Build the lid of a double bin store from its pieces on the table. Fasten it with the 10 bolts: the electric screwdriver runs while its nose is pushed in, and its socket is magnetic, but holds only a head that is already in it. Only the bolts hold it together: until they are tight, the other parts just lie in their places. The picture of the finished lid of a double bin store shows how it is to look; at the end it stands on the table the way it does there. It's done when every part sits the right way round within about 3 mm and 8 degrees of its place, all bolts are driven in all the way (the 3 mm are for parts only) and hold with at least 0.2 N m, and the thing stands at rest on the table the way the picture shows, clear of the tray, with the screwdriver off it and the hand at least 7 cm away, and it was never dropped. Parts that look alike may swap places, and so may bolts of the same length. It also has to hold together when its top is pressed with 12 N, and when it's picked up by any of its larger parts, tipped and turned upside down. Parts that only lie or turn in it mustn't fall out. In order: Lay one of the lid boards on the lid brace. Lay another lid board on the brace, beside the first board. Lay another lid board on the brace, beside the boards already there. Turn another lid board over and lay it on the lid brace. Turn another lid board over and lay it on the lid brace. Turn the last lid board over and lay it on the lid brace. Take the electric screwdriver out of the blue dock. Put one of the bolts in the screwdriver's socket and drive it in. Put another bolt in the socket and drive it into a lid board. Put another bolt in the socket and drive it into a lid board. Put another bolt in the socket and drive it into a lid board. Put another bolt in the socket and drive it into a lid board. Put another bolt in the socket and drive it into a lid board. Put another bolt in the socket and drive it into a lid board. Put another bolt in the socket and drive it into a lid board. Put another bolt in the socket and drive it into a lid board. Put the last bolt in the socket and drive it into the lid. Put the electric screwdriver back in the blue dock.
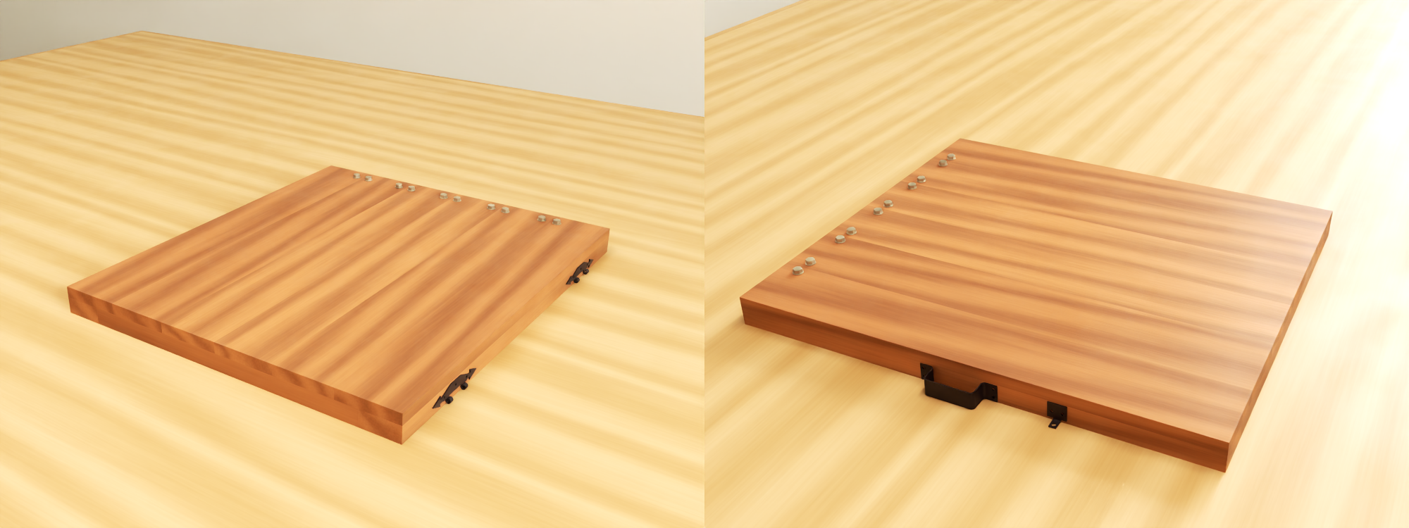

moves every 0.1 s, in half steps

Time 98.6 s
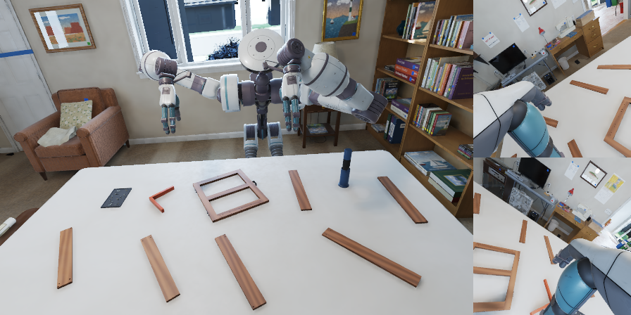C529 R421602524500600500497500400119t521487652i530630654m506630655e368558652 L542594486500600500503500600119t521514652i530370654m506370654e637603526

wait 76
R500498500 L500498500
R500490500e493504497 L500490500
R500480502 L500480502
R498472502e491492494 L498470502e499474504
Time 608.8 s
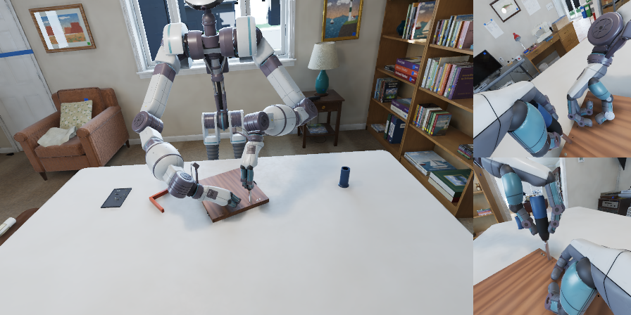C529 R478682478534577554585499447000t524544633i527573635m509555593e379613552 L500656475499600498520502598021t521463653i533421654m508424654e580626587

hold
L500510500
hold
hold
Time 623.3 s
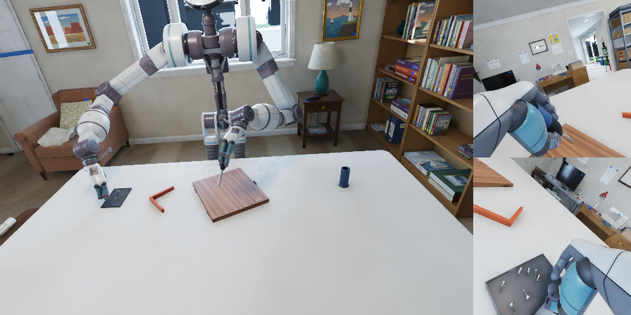C529 R325682503500600500542500409000t524544633i527572635m509555593e304588631 L474644501468588464506539592021t522464653i533421654m509424654e570642624

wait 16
Li497519493
hold
hold
hold
Lm499511495
hold
hold
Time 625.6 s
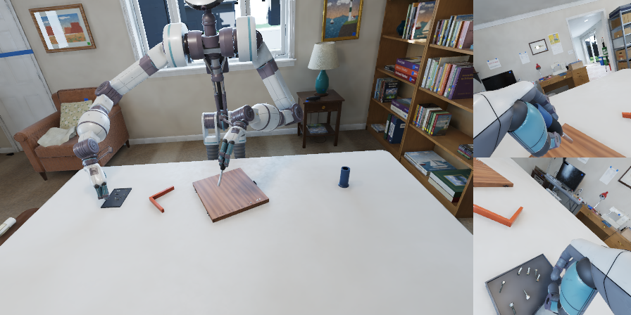C529 R325682503500600500542500409000t524544633i527572635m509555593e304588631 L474644501468588464506539592021t522464653i533421654m508424654e570642624

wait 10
R502500502
R505502503500502500500
R509504502
R511504504500502500500
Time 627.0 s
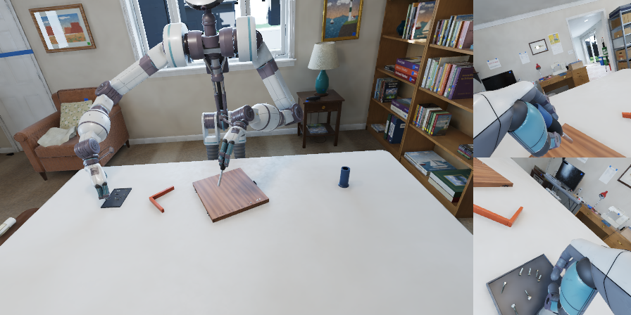C529 R326682503500600500541500409000t524544633i527572635m509555593e304588631 L474644501468588464506539592021t522464653i533421654m508424654e570642624

R511504504498502500500
R509504504
R509504504500502500500
R509504504500504500500
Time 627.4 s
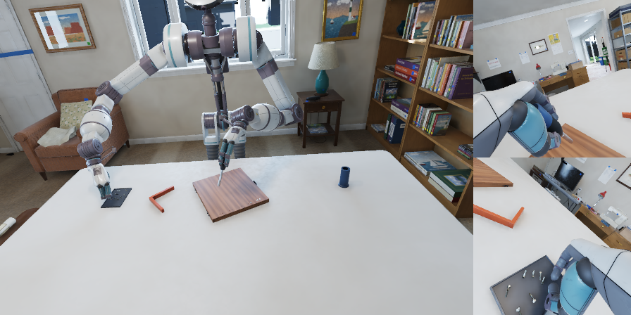C529 R329683504500600500540500408000t524544633i527572635m509555593e304589632 L474644501468588464506539592021t522464653i533421654m508424654e570642624

R509504506
R509504506500502500500
R511504504500502500500
R511504504
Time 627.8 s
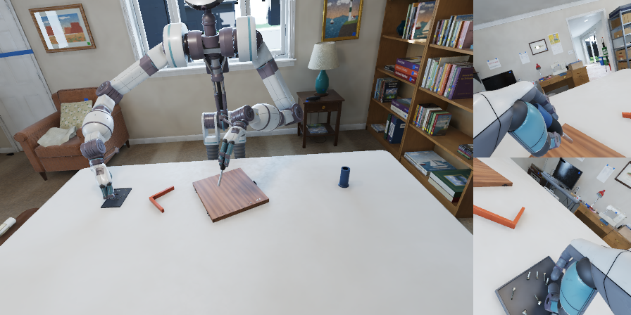C529 R331684505500600500538500408000t524544633i527572635m509555593e304589633 L474644501468588464506539592021t522464653i533421654m508424654e570642624

R507506503500502500500 Lt503469489
R504508501
R502510502
R500510500
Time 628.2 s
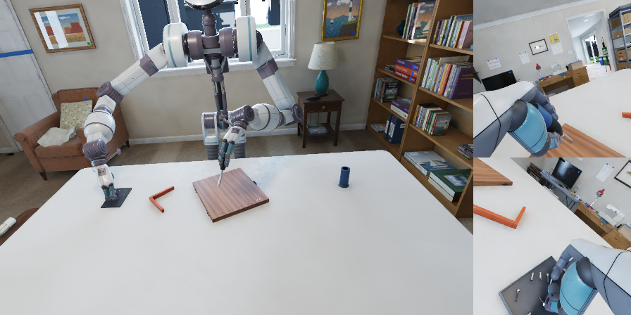C529 R332686505500600500537500407000t524544633i527572635m509555593e304590633 L474644501468588464506539592021t521464653i533421654m508424654e570642624

R498510500
R500508500
R500504498
R503500493
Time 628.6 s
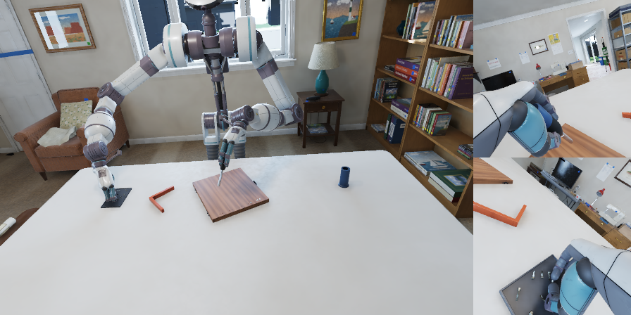C529 R332687505500600500537500407000t524544633i527572635m509555593e305591633 L474644501468588464506539592021t521464653i533421654m508424654e570642624

R504498491
R504498491
R504500489
R506502489
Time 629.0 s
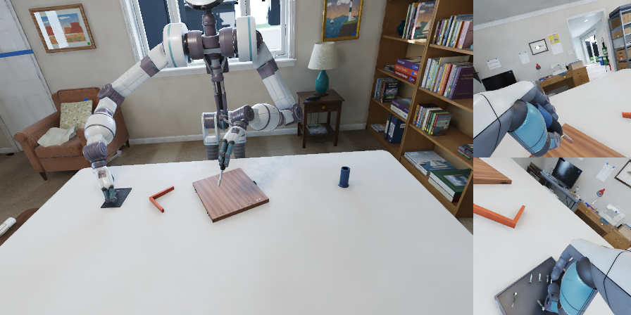C529 R333687503500600500537500407000t524544633i527572635m509555593e306593631 L474644501468588464506539592021t521464653i533421654m508424654e570642624

R506502491
R504500491
R502498491
R504500489
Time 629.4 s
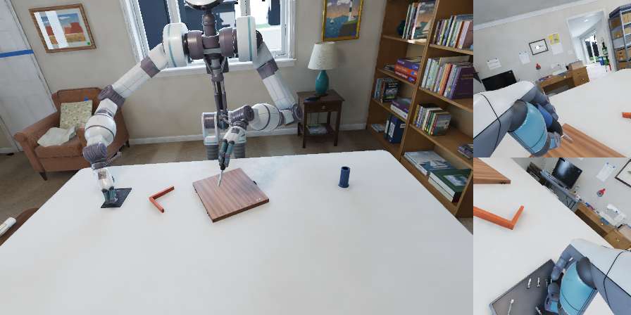C529 R334687501500600500537500407000t524544633i527572635m509555593e307594630 L474644501468588464506539592021t521464653i533421654m508424654e570642624

R504500489
R504500491
hold
R502498500
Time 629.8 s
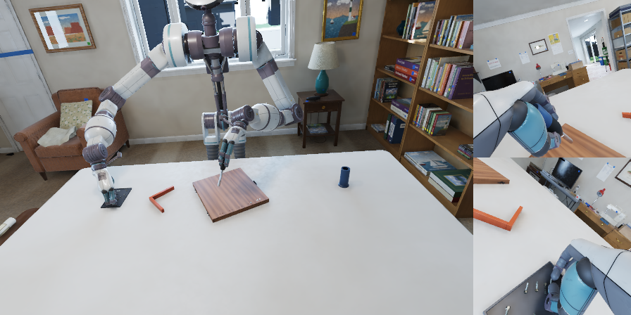C529 R334687499500600500537500407000t524544633i527572635m509555593e308596628 L474644501468588464506539592021t521464653i533421654m508424654e570642624

R500494500
R500490500
R500488500
R498488500
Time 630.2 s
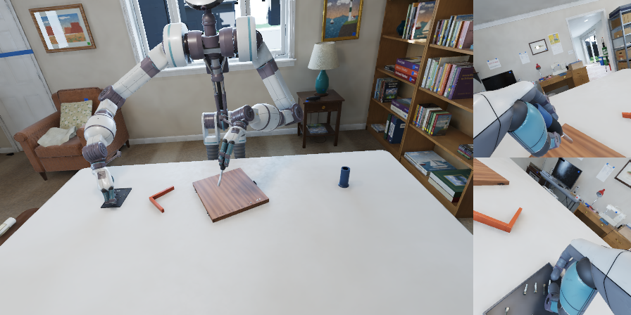C529 R335685499500600500537500407000t524544633i527572635m509555593e307595629 L474644501468588464506539592021t521464653i533421654m508424654e570642624

R493492497
R491494496
R491496496
R489496496
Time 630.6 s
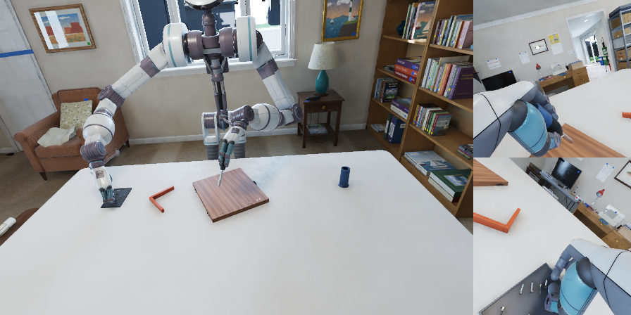C529 R333684498500600500537500407000t524544633i527572635m509555593e307594628 L474644501468588464506539592021t521464653i533421654m508424654e570642624

R489496498
R491494498
R491494496
R491494496
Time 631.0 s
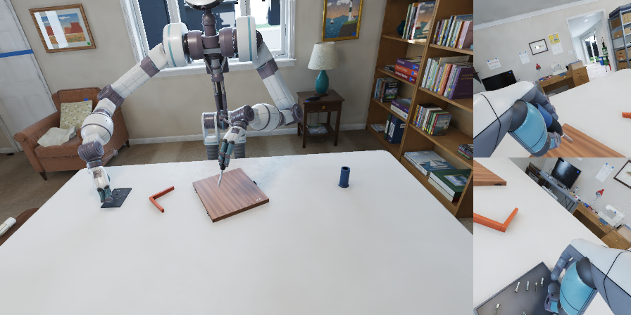C529 R331683498500600500537500407000t524544633i527572635m509555593e307593628 L474644501468588464506539592021t521464653i533421654m508424654e570642624

R491496496
R489496496
R489496496 Lt502469489
R491496498 Li498519493
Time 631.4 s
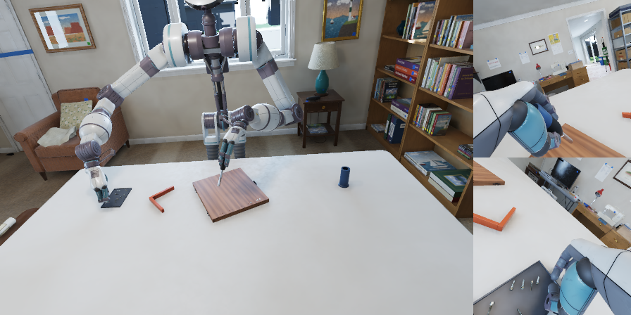C529 R329682497500600500537500407000t524544633i527572635m509555593e306593627 L474644501468588464506539592021t521464653i533421654m508424654e570642624

hold
R500498500
Lt504470489
hold
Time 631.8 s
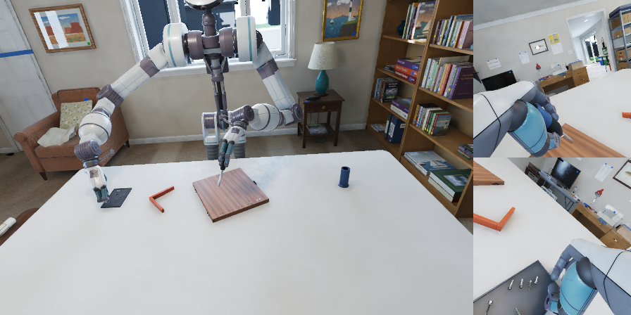C529 R328682497500600500537500407000t524544633i527572635m509555593e306593627 L474644501468588464506539592021t520463653i534421654m508423654e570642624

Lt505470489
hold
hold
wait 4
Lt505469489
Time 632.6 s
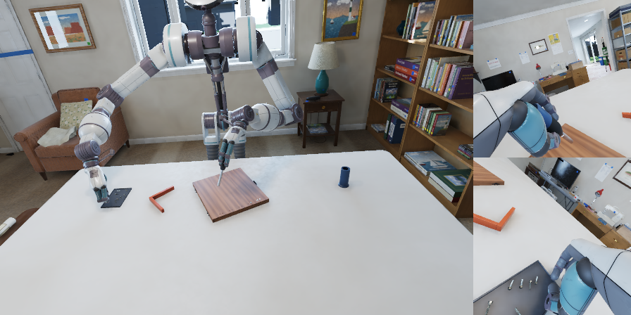C529 R328682497500600500537500407000t524544633i527572635m509555593e306593627 L474644501468588464506539592021t520463653i534421654m508423654e570642624

hold
hold
Lt505469489
hold
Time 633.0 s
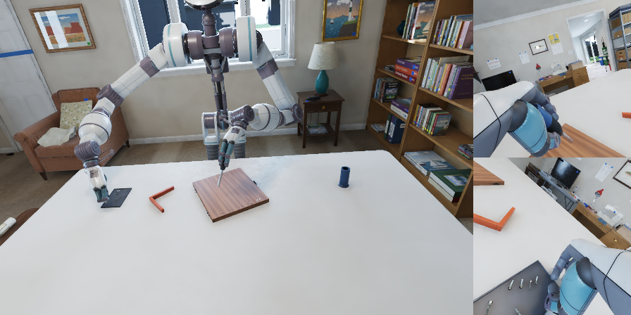C529 R328682497500600500537500407000t524544633i527572635m509555593e306593627 L474644501468588464506539592021t521463653i534421654m508424654e570642624

hold
Lt505469489
hold
hold
hold
Lt505469489
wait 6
Lt506469489
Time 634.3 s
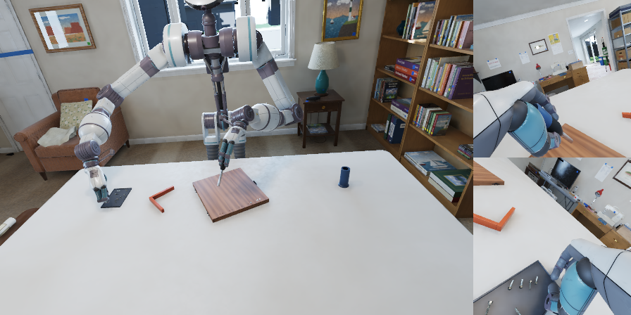C529 R328682497500600500537500407000t524544633i527572635m509555593e306593627 L474644501468588464506539592021t521463653i534421654m508424654e570642624

hold
hold
Li496520493
Lt504469489m500510496
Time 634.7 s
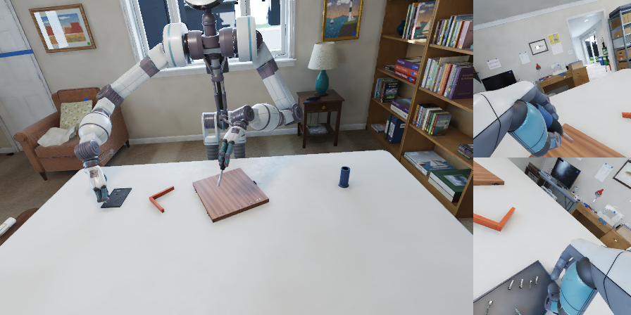C529 R328682497500600500537500407000t524544633i527572635m509555593e306593627 L474644501468588464506539592021t522464653i533421654m508424654e570642624

hold
hold
Li498520493
R502500498
R503500497500498500500
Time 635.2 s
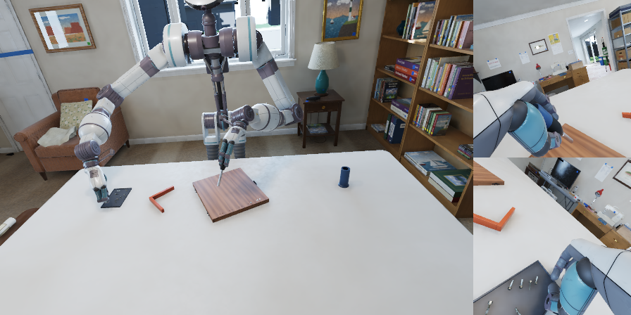C529 R328682496500600500537500407000t524544633i527572635m509555593e306593627 L474644501468588464506539592021t522464653i534421654m509424654e570642624

R507502496500494498500
R509502496500488498500
R509502496500482498500
R507500496502474498500
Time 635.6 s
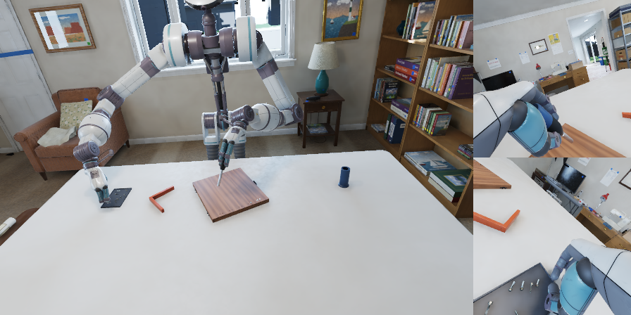C529 R330682496501600499545499411000t524544633i527572635m509555593e307594625 L474644501468588464506539592021t522464653i534421654m509424654e570642624

R507502496501468496500
R507500496499466496500
R505500497499464496500
R505500497501464496500
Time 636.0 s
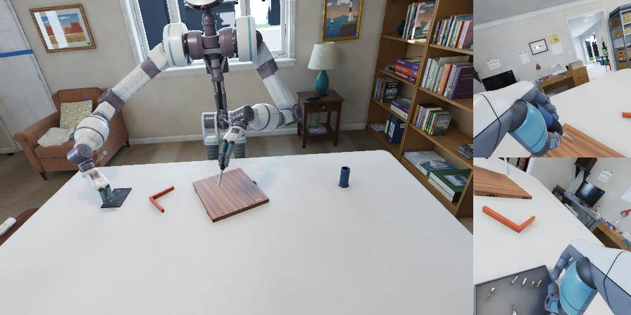C529 R332682495503600499566497425000t524544633i527572635m509555593e310598620 L474644501468588464506539592021t522464653i534421654m509424654e570642624

R505502497501464496500
R505500497501464496500
R506500499503464495500
R503500497502464498500
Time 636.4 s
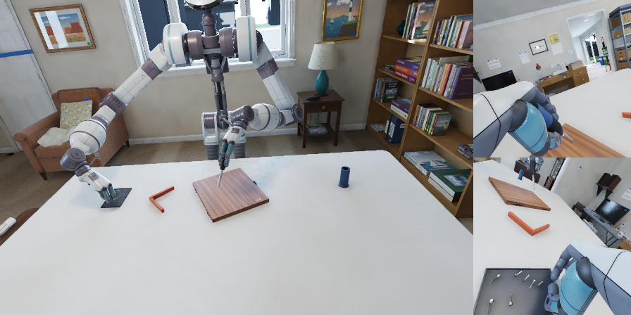C529 R333682495507600501584495446000t524544633i527572635m509555593e314601612 L474644501468588464506539592021t522464653i534421654m509424654e570642624

R503500497502464498500 Lt503469489
R505500497501464496500e517500447
R505502497501464496500
R503500495502464498500
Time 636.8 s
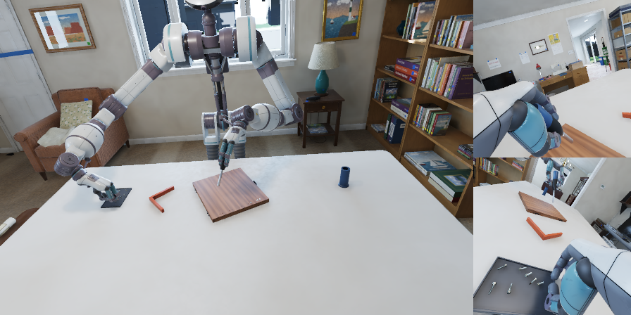C529 R334682494509600502595492471000t524544633i527572635m509555593e318602602 L474644501468588464506539592021t522464653i535421654m509424654e570642624

R505502497503464497500
R505500497503464497500
R505500495502464498500
R503500497502462498500 Lt504469489
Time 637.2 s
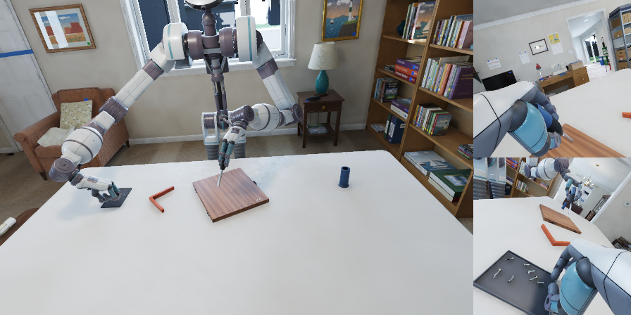C529 R335682493511599505599489498000t524544633i527572635m509555593e324602590 L474644501468588464506539592021t522464653i535421654m509424654e570642624

R505500497502464498500
R507500494502468498500
R509500494502472500500 Li496520493
R509500494502478500500
